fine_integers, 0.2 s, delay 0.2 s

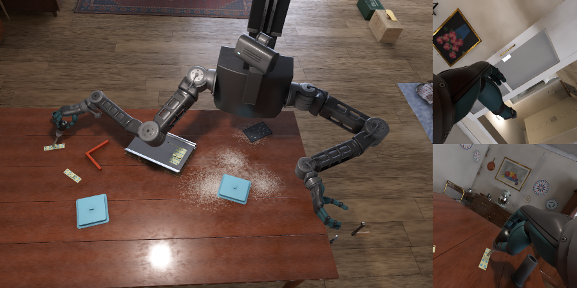R 243 -872 152, 36 -44 -82, 34 -76 56, 27, tips 16 27 124, 21 68 125, 4 70 124, -12 66 122. L 577 390 348, 42 91 0, -91 42 0, 75, tips 15 -2 125, 21 -92 126, 4 -92 125, -12 -92 122. Base. Camera 1141 -77 1419, -60 -2 -80, -15 99 8
24265,-87195,15203,25044,5935,3487,2696,1553,2694,12378,2052,6821,12500,427,6959,12413,-1224,6553,12152,57681,38988,34758,-8854,13870,8842,7474,1463,-209,12467,2130,-9184,12582,409,-9181,12520,-1235,-9196,12152,0,0,0

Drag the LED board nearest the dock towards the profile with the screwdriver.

22698,-84042,15243,25045,5946,3501,1207,1837,6091,10982,1941,4453,11691,481,5843,11983,-1226,6610,12155,57692,38950,34759,-8855,13872,8838,7492,1463,-193,12464,2128,-9201,12580,411,-9166,12532,-1233,-9212,12151,11,-6,3
